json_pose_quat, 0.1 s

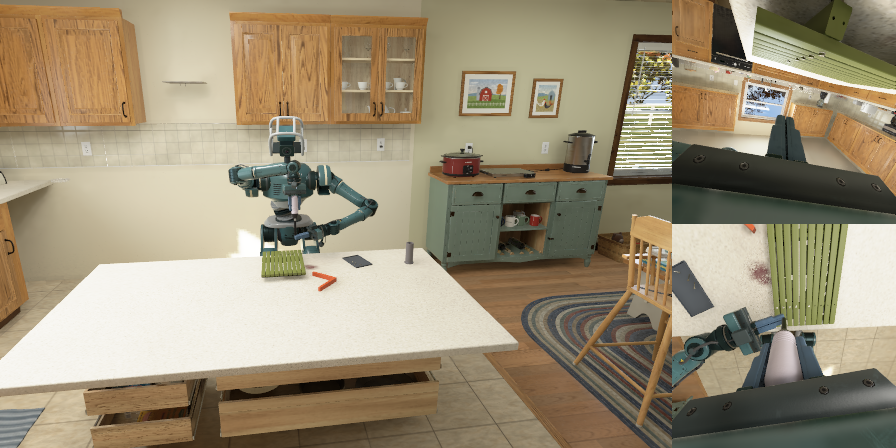R 439 15 1042, 0 0 -100, 18 -98 1, 33. L 437 24 884, 25 -96 -12, 97 26 0, 0. Base. Camera 2499 -86 1568, -95 14 -29, 15 99 0
{"right": {"position": [0.439, 0.015, 1.042], "rotation": [0.003, 0.996, 0.089, 0.002], "gripper": 0.033}, "left": {"position": [0.437, 0.024, 0.884], "rotation": [0.526, 0.455, 0.593, -0.406], "gripper": 0.000}, "base": [0.000, 0.000, 0.000]}

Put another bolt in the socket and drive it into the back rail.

{"right": {"position": [0.439, 0.016, 1.044], "rotation": [0.001, 0.996, 0.088, 0.003], "gripper": 0.001}, "left": {"position": [0.437, 0.024, 0.883], "rotation": [0.525, 0.455, 0.594, -0.406]}}
